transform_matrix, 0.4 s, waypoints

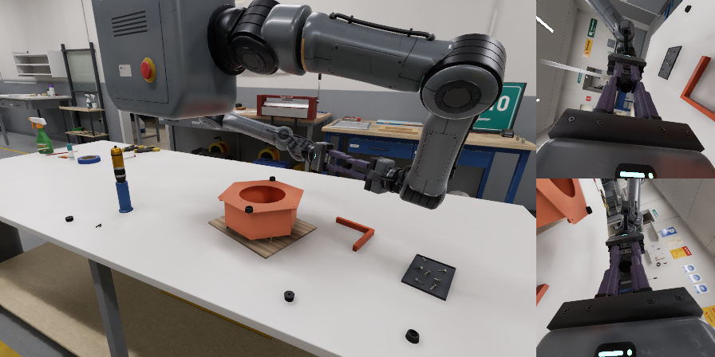R 391 -323 978, 28 96 2, 9 -5 99, 22. L 399 -301 979, -28 -96 -2, -9 4 -100, 32. Base. Camera -417 -607 1221, 75 56 -33, 60 -80 2
right matrix: -0.955 0.089 0.281 0.391 0.278 -0.046 0.959 -0.323 0.099 0.995 0.019 0.978; gripper: 0.022
left matrix: -0.955 -0.089 -0.282 0.399 0.279 0.044 -0.959 -0.301 0.098 -0.995 -0.017 0.979; gripper: 0.032
base: 0.000 0.000 0.000

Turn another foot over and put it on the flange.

right matrix: -0.956 0.089 0.281 0.391 0.278 -0.047 0.959 -0.323 0.099 0.995 0.020 0.978; gripper: 0.036
left matrix: -0.956 -0.089 -0.281 0.399 0.278 0.044 -0.960 -0.301 0.098 -0.995 -0.017 0.979; gripper: 0.012
